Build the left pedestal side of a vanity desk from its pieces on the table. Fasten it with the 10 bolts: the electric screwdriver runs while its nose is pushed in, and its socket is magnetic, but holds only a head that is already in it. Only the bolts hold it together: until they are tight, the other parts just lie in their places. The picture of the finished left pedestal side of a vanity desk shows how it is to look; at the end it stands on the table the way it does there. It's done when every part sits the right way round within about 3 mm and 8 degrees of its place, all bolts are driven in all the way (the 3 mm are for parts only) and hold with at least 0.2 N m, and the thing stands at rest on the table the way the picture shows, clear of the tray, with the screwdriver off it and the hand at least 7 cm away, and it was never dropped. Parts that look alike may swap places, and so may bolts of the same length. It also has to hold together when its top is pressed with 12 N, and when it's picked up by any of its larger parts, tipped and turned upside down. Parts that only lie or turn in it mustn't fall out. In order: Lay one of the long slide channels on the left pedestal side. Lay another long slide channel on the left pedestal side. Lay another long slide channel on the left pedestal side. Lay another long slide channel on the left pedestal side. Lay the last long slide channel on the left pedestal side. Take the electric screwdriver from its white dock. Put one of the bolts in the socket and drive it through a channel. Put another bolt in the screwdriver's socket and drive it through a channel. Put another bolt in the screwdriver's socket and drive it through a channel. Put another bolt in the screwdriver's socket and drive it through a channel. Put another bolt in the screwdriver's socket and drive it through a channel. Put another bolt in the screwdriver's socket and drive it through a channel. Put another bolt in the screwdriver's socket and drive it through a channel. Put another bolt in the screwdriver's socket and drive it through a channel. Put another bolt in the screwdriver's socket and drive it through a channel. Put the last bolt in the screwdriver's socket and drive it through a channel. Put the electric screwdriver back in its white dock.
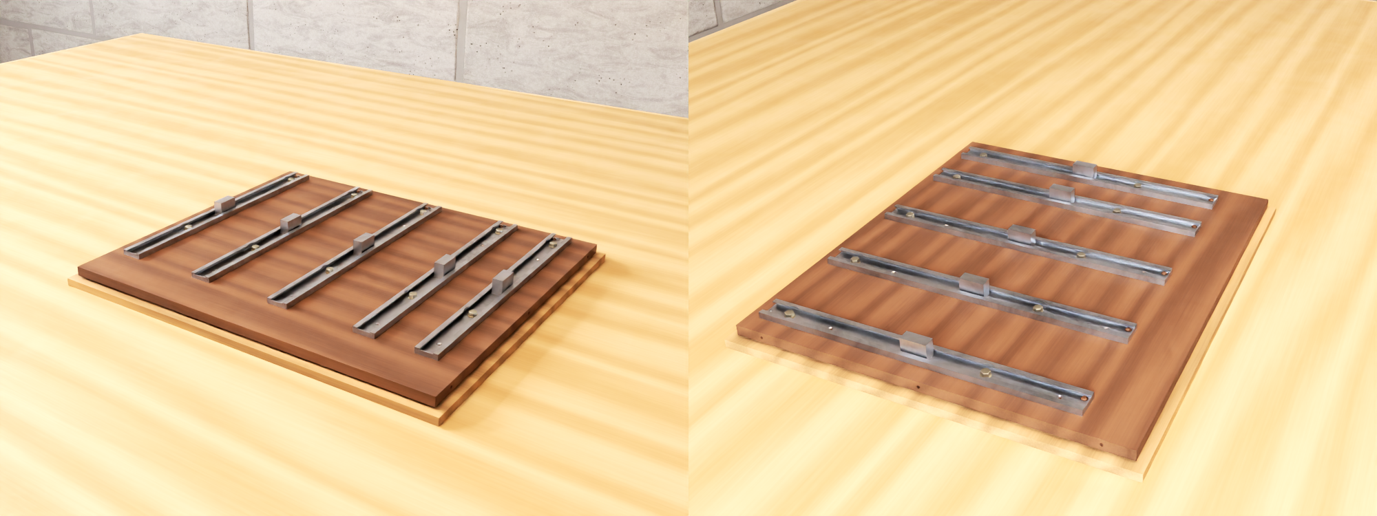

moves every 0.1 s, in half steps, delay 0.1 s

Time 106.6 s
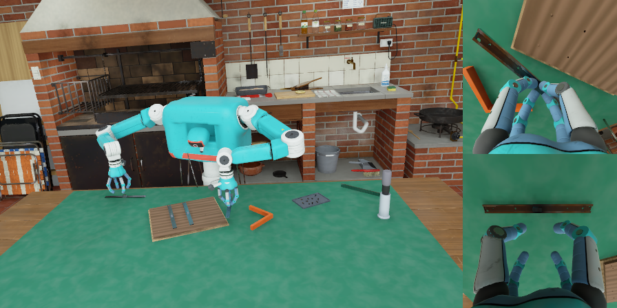C520 R348679652500600500561501421060t500464623i537500623m500537623r463500623e319626719 L483679596501600501400501503004t500508623i514500623m500490623r487500622e558617599

L407496537499470502500i493501497m501508496r506501497
L408498533499470502500i493501497m501508496r507501497
L417500528500474500500i493501497r507501497
L438500524500480500500i493501497m501507496r507501497
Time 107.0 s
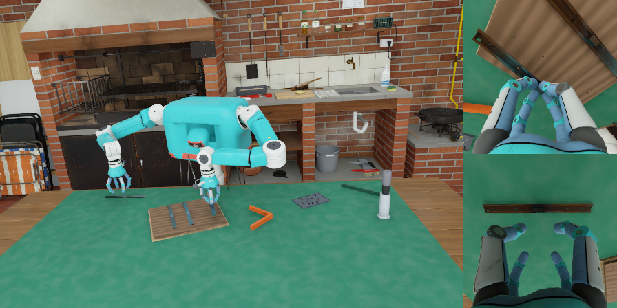C520 R348679652500600500561501421060t500464623i537500623m500537623r463500623e319626719 L463679604500600501402500481004t500508623i514500623m500490623r487500622e537625593

L465502516500488500500i493501497m501507496r506501497
L486500507499494502500i493501497m501507496r506501497
Li493501497m501507496r506501497
L499496502i493501497m501507496r506501497
